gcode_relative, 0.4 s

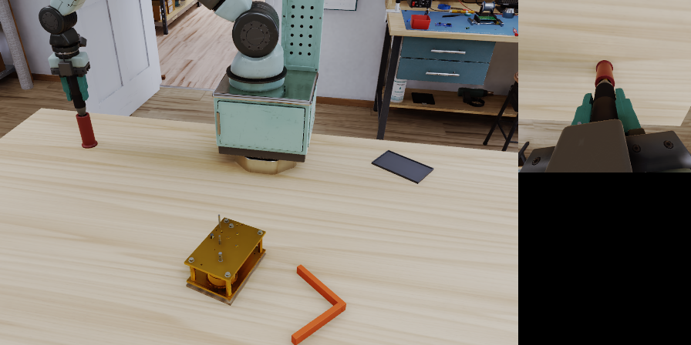R 38 -557 168, 0 0 -100, 25 -97 0, 33. Camera 1126 196 719, -81 -16 -56, -19 98 0

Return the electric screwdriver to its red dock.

G91 G1 X0.4 Y-0.3 Z-9.9 A0.0 B0.0 C0.0 S0.0
